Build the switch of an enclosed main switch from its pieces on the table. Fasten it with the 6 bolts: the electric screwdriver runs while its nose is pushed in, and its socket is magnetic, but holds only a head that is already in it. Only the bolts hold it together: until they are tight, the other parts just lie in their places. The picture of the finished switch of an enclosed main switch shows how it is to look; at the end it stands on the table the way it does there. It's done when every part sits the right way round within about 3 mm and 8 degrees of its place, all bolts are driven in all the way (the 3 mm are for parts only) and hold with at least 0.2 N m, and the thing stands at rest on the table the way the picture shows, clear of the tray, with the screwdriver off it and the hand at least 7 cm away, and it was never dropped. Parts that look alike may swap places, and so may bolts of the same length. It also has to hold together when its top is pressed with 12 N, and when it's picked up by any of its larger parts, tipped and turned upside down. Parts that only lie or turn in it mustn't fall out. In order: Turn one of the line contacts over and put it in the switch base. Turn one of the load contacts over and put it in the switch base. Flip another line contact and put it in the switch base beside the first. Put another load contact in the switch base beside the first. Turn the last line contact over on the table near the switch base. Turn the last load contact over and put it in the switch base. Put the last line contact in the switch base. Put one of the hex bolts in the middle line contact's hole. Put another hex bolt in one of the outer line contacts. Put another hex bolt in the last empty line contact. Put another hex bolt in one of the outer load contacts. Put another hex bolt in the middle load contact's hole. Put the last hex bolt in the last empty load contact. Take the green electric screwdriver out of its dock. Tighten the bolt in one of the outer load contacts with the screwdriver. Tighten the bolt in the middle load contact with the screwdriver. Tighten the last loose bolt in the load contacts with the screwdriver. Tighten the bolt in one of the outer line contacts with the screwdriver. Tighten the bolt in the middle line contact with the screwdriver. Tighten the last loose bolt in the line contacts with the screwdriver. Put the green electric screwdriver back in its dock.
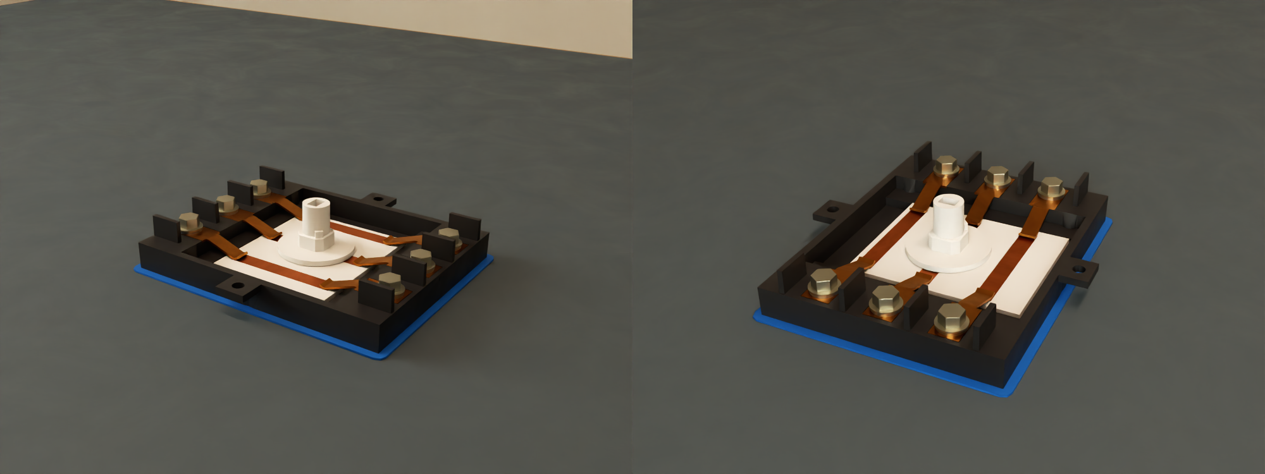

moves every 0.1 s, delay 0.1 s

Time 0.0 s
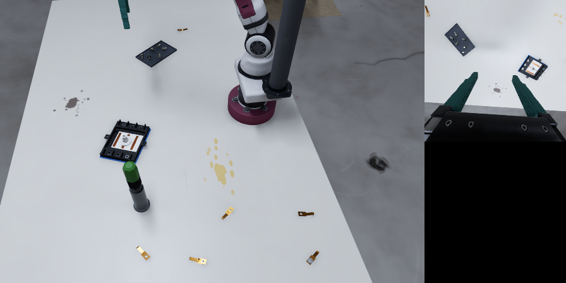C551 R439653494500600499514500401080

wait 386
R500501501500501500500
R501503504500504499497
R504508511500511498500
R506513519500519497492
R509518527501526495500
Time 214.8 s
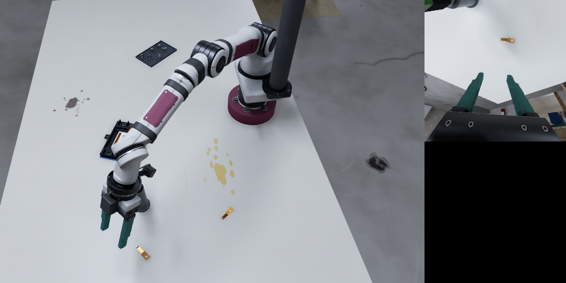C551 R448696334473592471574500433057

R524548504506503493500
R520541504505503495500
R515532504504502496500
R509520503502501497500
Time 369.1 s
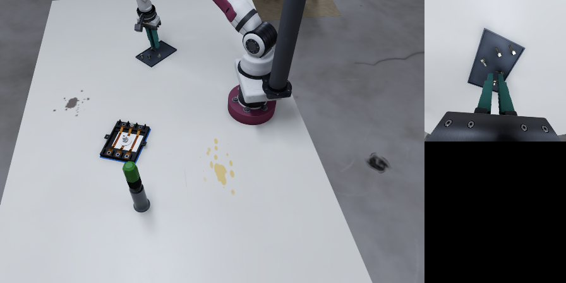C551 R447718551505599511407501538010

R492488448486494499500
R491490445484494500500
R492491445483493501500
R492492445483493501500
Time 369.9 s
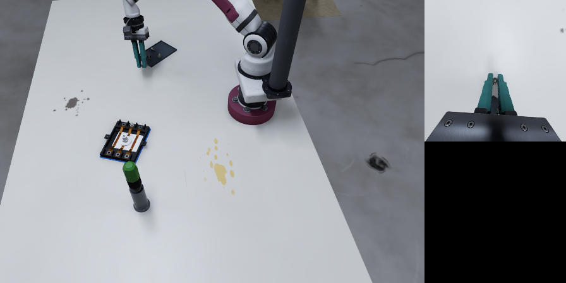C551 R440710503505594467402511515010

R492496444481493502500
R491497444481493503500
R491497444481493503500
R492497444481493503500
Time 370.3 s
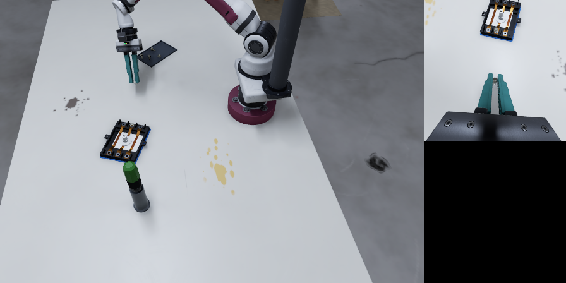C551 R436709479507583445400510501010

R491497445481494503500
R491498444480494504500
R491499445481494504500
R492503453484495503500
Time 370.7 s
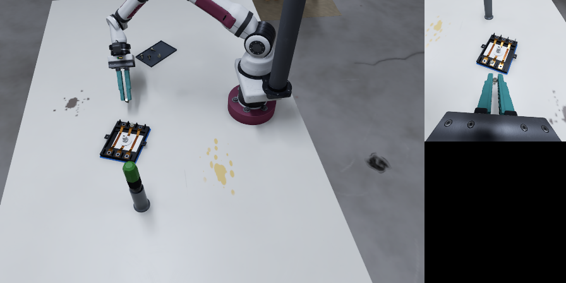C551 R432708455510566426401504490010

R494508464487497503500
R497512478491499502500
R499513490
R500510497
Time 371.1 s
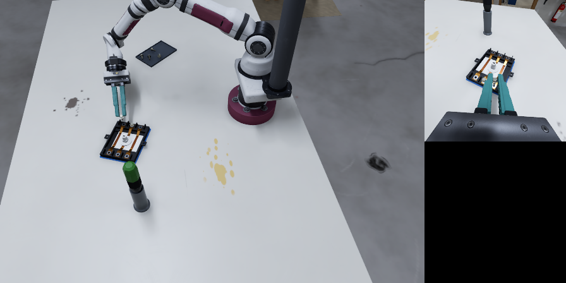C551 R431712445511556418401500486010

R500506499
hold
hold
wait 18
R500502500
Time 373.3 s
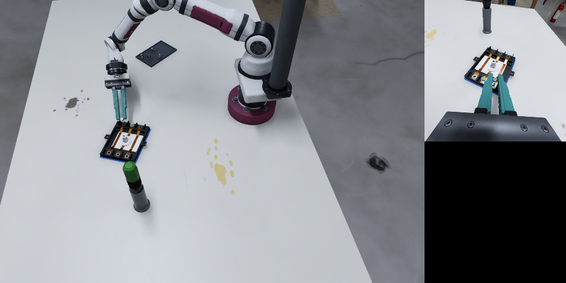C551 R431714445511557418401500487010

R500504501499500499500
R500505501
R500504501
R500503500
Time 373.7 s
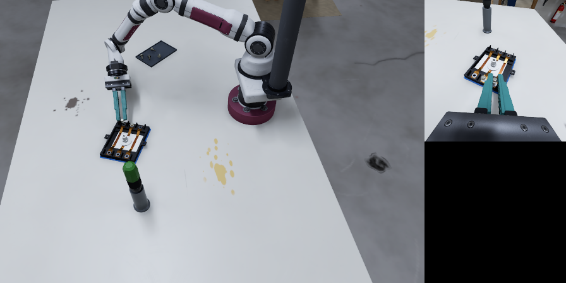C551 R431715445511556418401500486010

R500502499
R501501498
R501501498
R500501499498500500500
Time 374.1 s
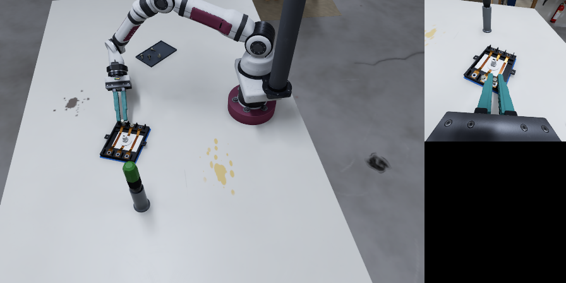C551 R431716444511556418401500487010

R499500501494500499500
R500500502491500499500
R500500502490500499500
R499500502492500499500
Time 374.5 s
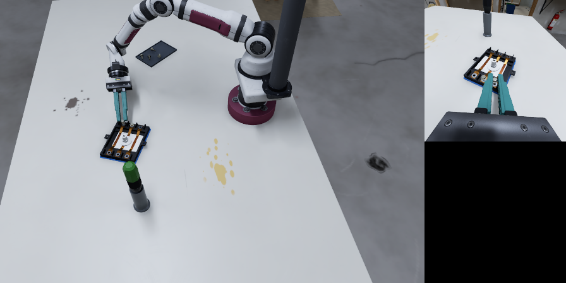C551 R431716445512546412401500486010

R499501502494500499500
R500501501496500499500
R500502500
hold
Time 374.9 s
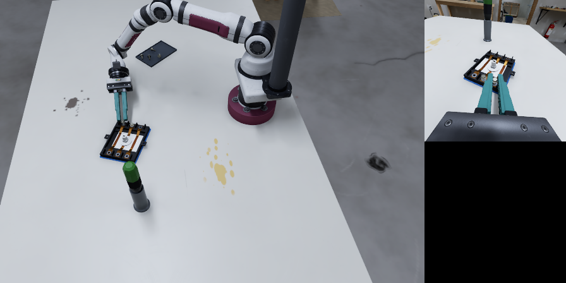C551 R431716445513541410401500486010

R500502500
hold
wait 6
R500500500500500500514
R500500500500500500507
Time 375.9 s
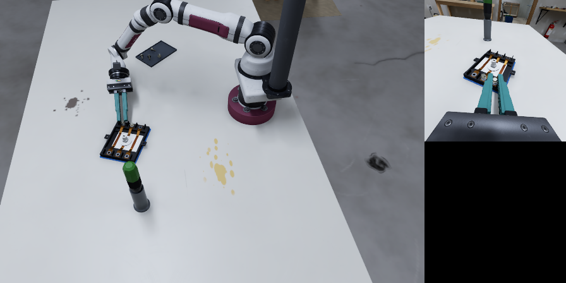C551 R431717445513541410401500486010

hold
hold
hold
hold
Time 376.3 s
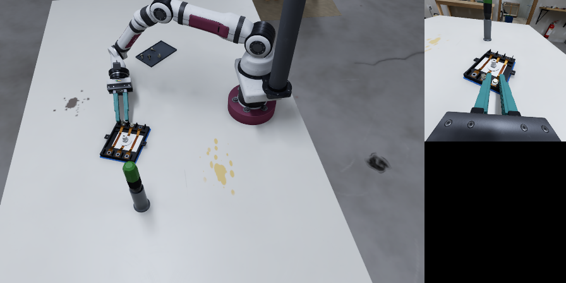C551 R431717445513541410401500486017

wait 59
R500499500
R500497500
R500493503500499502500
R500490507501497507500
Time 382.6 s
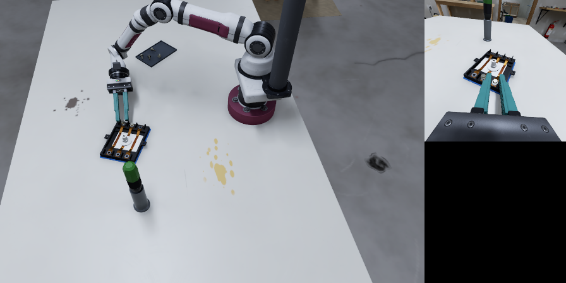C551 R431716446513541410401500486017

R501491515502494514500
R503494524503491521500
R503498531504487526500
R503500533505484529500
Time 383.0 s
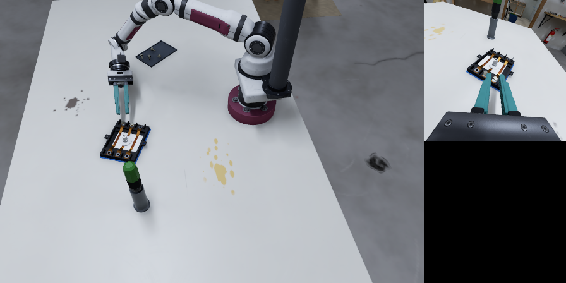C551 R431713453511547412406477476017

R503502534505483529500
R504502535506482529500
R504502535506481528500
R504502534507480527500
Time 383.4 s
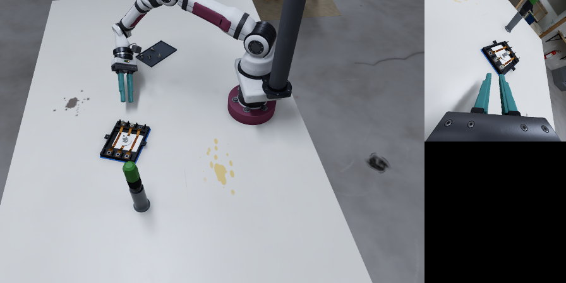C551 R432713466509557418428447455017

R504502534507479526500
R504502534507478526500
R504502534508477525500
R503502534508477524500
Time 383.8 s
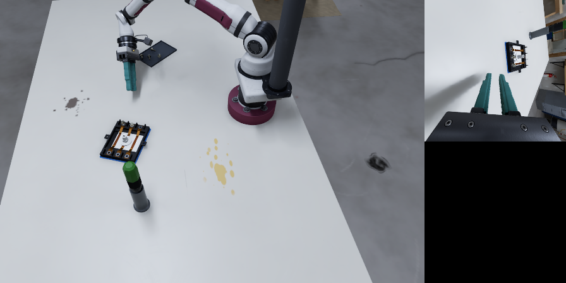C551 R434714482507570429476432431017

R503501534508476523500
R503501535508475522500
R504501534509474520500
R504501534509473519504
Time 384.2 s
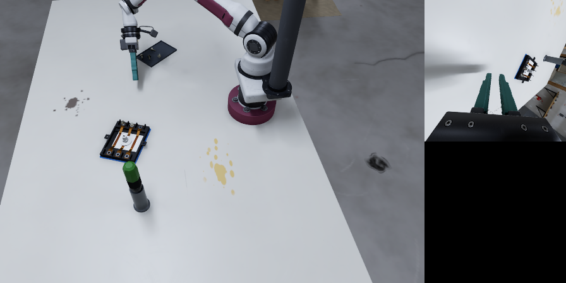C551 R435714495506578438519438424017

R504501534509473519500
R504502534509472518500
R503502533509471516497
R503502534509471515500
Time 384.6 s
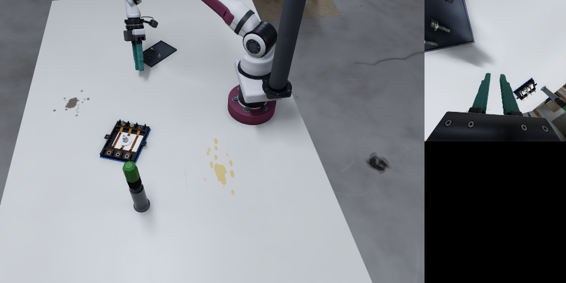C551 R438715511504588453568463437021

R503502534509470514500
R503502534509470513500
R503502535509469512500
R503501534509469511500
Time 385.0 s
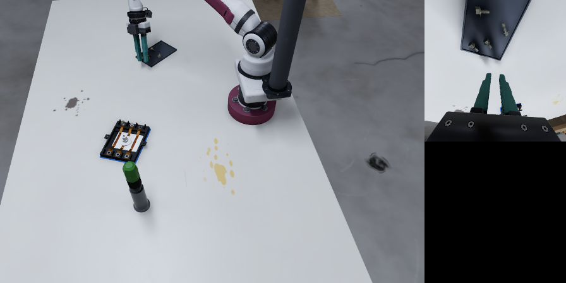C551 R440715526503594466594486470018

R503502532509470509500
R503504530509471507500
R502506524507477505500
R502507516505485503500
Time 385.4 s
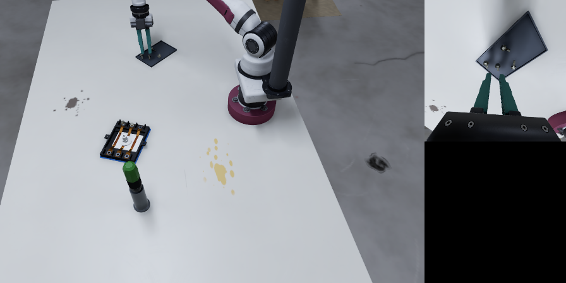C551 R441717539503598480599499512018

R501506508503492502500
R500503503
R499501501
hold
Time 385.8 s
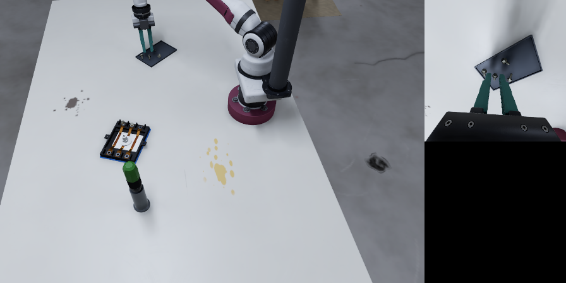C551 R442719542503599483597501523018

hold
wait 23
R500501500
R500502500
R501504500500500500503
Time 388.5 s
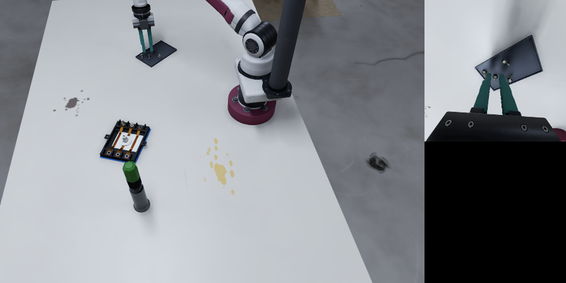C551 R442719542503599484597501522018

R501507500
R500509499
R500509499500501500496
R500507500
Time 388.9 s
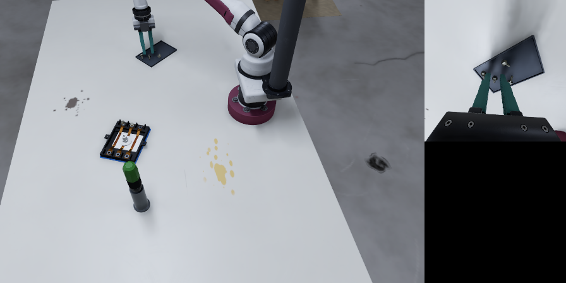C551 R442722542503599483597501522021

R500504501
hold
hold
R500500500500500500483
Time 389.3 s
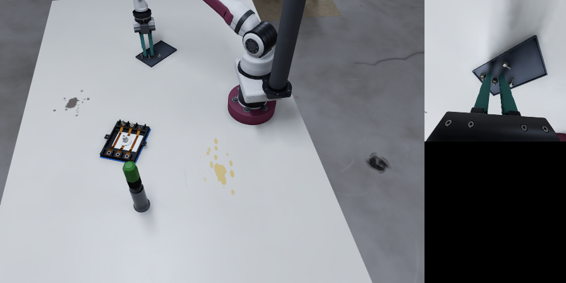C551 R442724542502599484598501522017

hold
hold
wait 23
R500499500
R500496499
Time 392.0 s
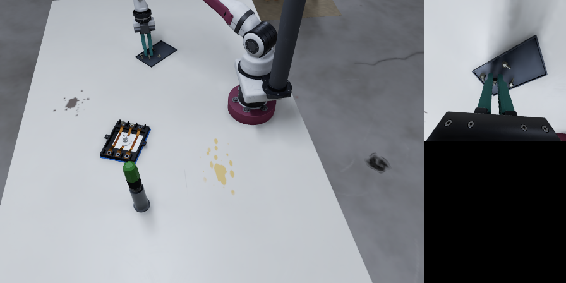C551 R442724542502599483598501522010

R500492497500500499500
R500488491502500496500
R501488479504499492500
R502490467508499488500
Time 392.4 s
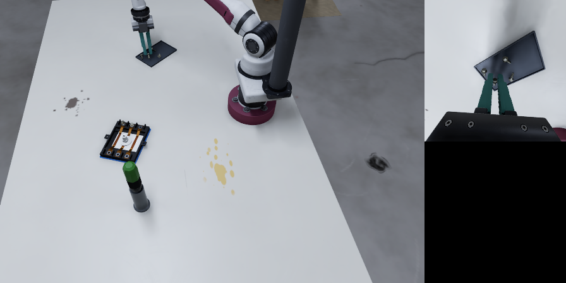C551 R442719538508599487597495522010

R502492458511498485500
R501493453514497485500
R501494451517496486500
R502495451519495489500
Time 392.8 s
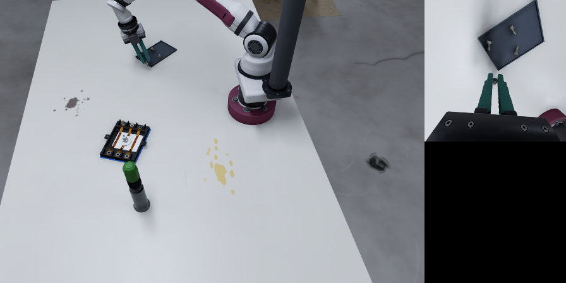C551 R443716519528596508593471522010

R502495452521493492500
R502495451522491494500
R501495452522490497500
R501496453522489500500
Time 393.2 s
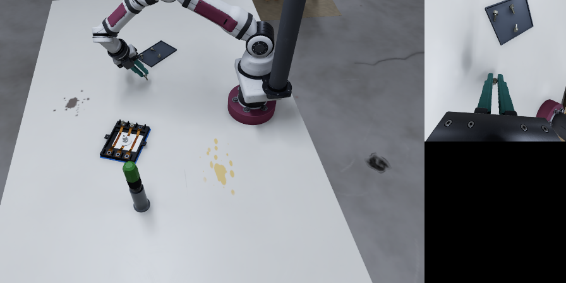C551 R444715501534587537588457521010

R501495453522487504500
R501495452521484507500
R502494452520483510500
R503494451519482512500
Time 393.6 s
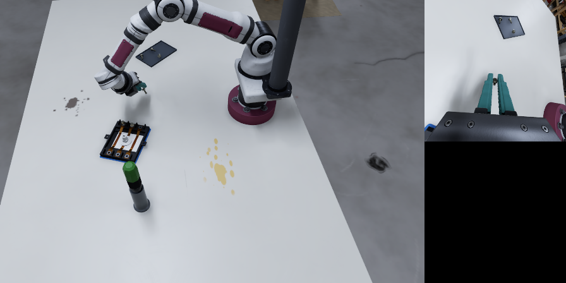C551 R444713481516571569586456525010

R502494451517480515500
R501495451514479518500
R501495451510478519500
R502497453507479519500
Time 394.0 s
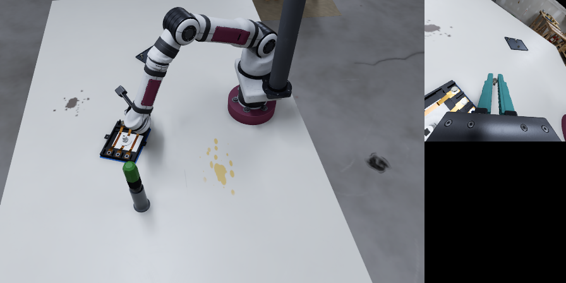C551 R445710458473549583585471545010

R502501461504482516500
R501506472502487511500
R500511485500493506500
R500512495499497503500
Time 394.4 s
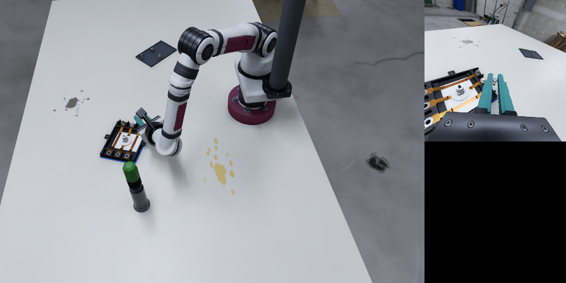C551 R445712446449538577578484560010

R500508499
R500504500
hold
hold
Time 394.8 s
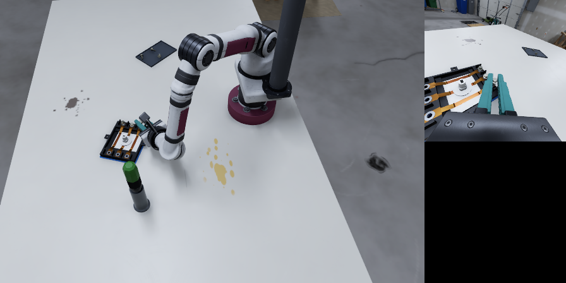C551 R445714445448538576578485561010

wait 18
R499500499502500501500
R498501498505499502500
R497501497506499503500
R498502498504499502500
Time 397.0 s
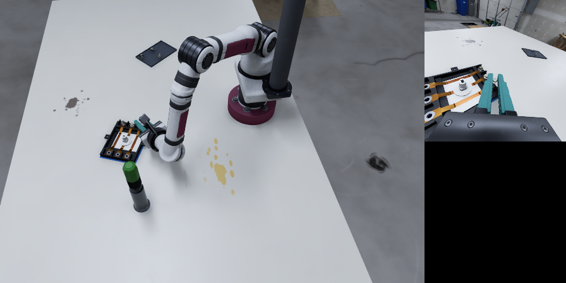C551 R445714445447534578578483561010

R499503499502500501500
hold
R499502499
hold
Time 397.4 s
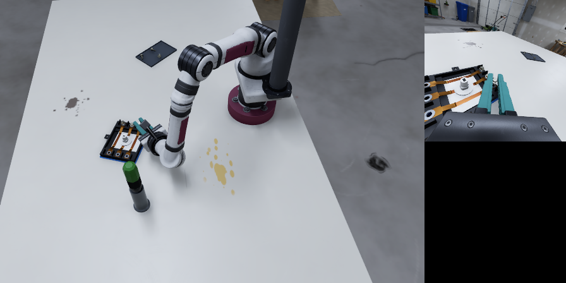C551 R444715444446530579578483560010

R498502499499499500500
R499502499496499502500
R500502500493499504500
R501503501491500505500
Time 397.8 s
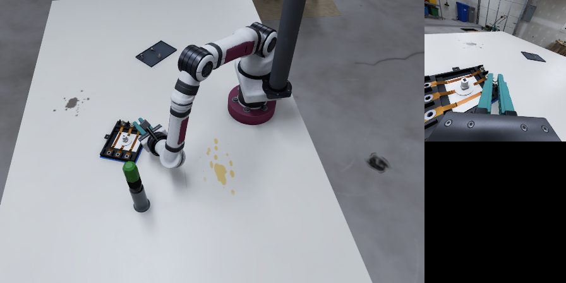C551 R444715444445531578578486561010

R501503501491500504500
R500500500500500500500
hold
hold
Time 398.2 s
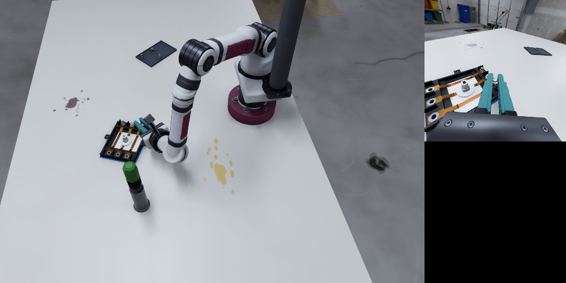C551 R444715444444532576579492561010

hold
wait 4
R500499500
R500498500502500499500
R500496500506500496500
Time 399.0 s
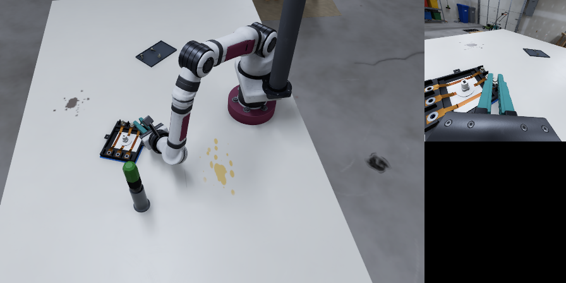C551 R444715444444532576579491561010

R500496500510500493500
R501497501510500494500
R501498501507500496500
R500499500
